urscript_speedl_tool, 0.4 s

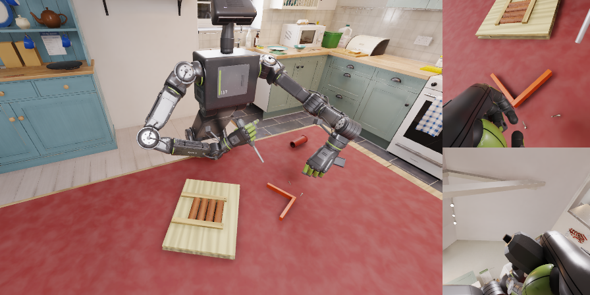R 160 441 810, 75 -29 60, 34 -61 -72, 0, tips 16 41 122, 17 68 124, 6 43 77, -10 38 74, -22 36 71. L 382 569 634, 7 96 26, 78 -21 59, 3, tips 17 -34 106, 19 -60 108, 6 -44 74, -10 -40 66, -21 -39 59. Base. Camera 681, 2 58 81, 100 -3 0

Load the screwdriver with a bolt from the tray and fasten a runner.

speedl(in_tool([0.037, -0.083, 0.011, 0.68, -0.04, -0.03]), a=5) # right
rq_move(254) # right
set_thumb([0.000, 0.000, 0.000]) # right
set_index([0.000, 0.000, 0.000]) # right
set_middle([0.000, 0.000, 0.000]) # right
set_ring([0.000, 0.000, 0.000]) # right
set_little([0.000, 0.000, 0.000]) # right
speedl(in_tool([-0.018, 0.082, 0.045, -0.48, -0.42, 0.25]), a=5) # left
rq_move(248) # left
set_thumb([0.000, 0.000, 0.000]) # left
set_index([0.000, 0.000, 0.000]) # left
set_middle([0.000, 0.000, 0.000]) # left
set_ring([0.000, 0.000, 0.000]) # left
set_little([0.000, 0.000, 0.000]) # left
set_base([0.000, 0.000, 0.000])
